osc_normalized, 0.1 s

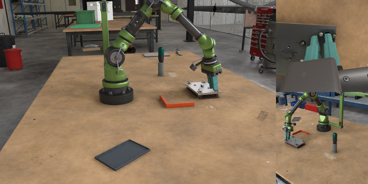R 476 -65 815, 24 7 -97, 26 -97 0, 12. Camera -70 -1216 1199, 14 94 -32, 99 -15 -2

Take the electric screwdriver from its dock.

[0.005, -0.002, 0.053, 0.000, 0.000, 0.000, -0.11]
